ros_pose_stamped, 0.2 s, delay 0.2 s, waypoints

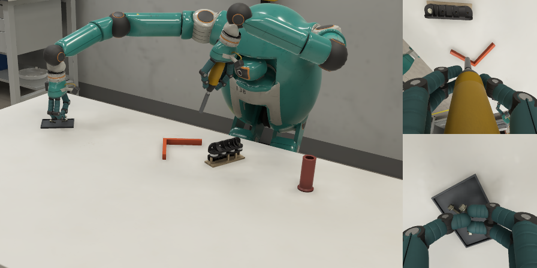R 529 -576 28, -8 0 -100, 98 17 -8, 0, tips 0 -7 129, 12 5 131, -12 3 129. L 511 -8 253, -6 -34 -94, 88 -46 11, 22, tips 0 20 145, 12 -19 146, -12 -19 146. Base. Camera 2035 654 772, -84 -38 -38, -43 90 5
right_pose: {position: {x: 0.5286, y: -0.5762, z: 0.0282}, orientation: {x: -0.643, y: -0.765, z: 0.023, w: 0.031}}
right_gripper: {position: 0.0000}
right_thumb: {thumb_x: 0.0000, thumb_y: -0.0075, thumb_z: 0.1291}
right_index: {index_x: 0.0115, index_y: 0.0051, index_z: 0.1306}
right_middle: {middle_x: -0.0115, middle_y: 0.0032, middle_z: 0.1295}
left_pose: {position: {x: 0.5112, y: -0.0076, z: 0.2530}, orientation: {x: 0.846, y: 0.504, z: -0.112, w: 0.133}}
left_gripper: {position: 0.0220}
left_thumb: {thumb_x: 0.0000, thumb_y: 0.0202, thumb_z: 0.1454}
left_index: {index_x: 0.0115, index_y: -0.0186, index_z: 0.1463}
left_middle: {middle_x: -0.0115, middle_y: -0.0193, middle_z: 0.1463}
base: {forward: 0.0000, left: 0.0000, turn_left: 0.000}

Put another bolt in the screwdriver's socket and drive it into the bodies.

right_pose: {position: {x: 0.5247, y: -0.5061, z: 0.0492}, orientation: {x: -0.684, y: -0.719, z: -0.032, w: 0.119}}
right_gripper: {position: 0.0005}
right_thumb: {thumb_x: 0.0000, thumb_y: -0.0056, thumb_z: 0.1279}
right_index: {index_x: 0.0115, index_y: 0.0030, index_z: 0.1293}
right_middle: {middle_x: -0.0115, middle_y: 0.0031, middle_z: 0.1290}
left_pose: {position: {x: 0.5107, y: -0.0066, z: 0.2538}, orientation: {x: 0.847, y: 0.504, z: -0.112, w: 0.127}}
left_gripper: {position: 0.0071}
left_thumb: {thumb_x: 0.0000, thumb_y: 0.0016, thumb_z: 0.1378}
left_index: {index_x: 0.0115, index_y: -0.0062, index_z: 0.1420}
left_middle: {middle_x: -0.0115, middle_y: -0.0043, middle_z: 0.1407}
base: {forward: 0.0002, left: -0.0004, turn_left: 0.000}
